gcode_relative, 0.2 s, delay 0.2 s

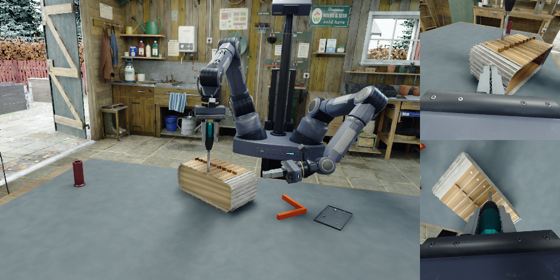R 550 -270 267, 2 1 -100, 36 -93 0, 31. L 542 -47 137, 23 -95 -19, -97 -24 0, 2. Base. Camera 1608 -47 567, -94 -20 -28, -21 98 3

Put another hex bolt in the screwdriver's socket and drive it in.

T1 G91 G1 X0.3 Y0.0 Z-0.8 A0.0 B0.0 C0.0 S0.0
T2 G91 G1 X0.0 Y0.0 Z0.0 A0.0 B0.0 C0.0 S0.0
